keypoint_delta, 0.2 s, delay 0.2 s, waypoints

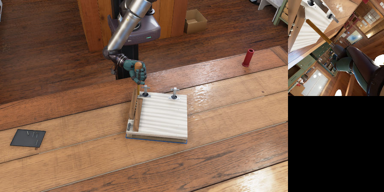R 0 844 860, 30 6 -95, 92 23 31, 0, tips 35 63 103, 20 37 69, 5 35 70, -9 28 70, -20 27 69. Base. Camera 1087, 1 74 68, 100 -1 0

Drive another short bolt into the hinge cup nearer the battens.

R512523531501501500501501500t499502499i501508488m499508485r498514479l498514478 B500500500
